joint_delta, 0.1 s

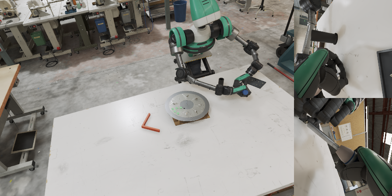R joints 59 8 -38 61 102 -41 -109, 691 91 47, 62 53 -58, -18 82 55, 0, tips 36 64 103, 20 36 70, 5 35 70, -9 31 66, -21 29 64. L joints 53 43 -42 97 91 -68 -98, 554 106 0, 47 -25 -84, 46 89 0, 0, tips 18 -41 106, 20 -51 107, 6 -44 67, -10 -42 59, -21 -41 54. Torso joints 150. Base. Camera 1561 -770 1064, -75 12 -66, 26 96 -13

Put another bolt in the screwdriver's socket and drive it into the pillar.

R504501498500498499507500t498502499i502508486m500508487r499510486l499510484 L499499499499499501499500t501498499i501502499m500500500r500500500l500500500
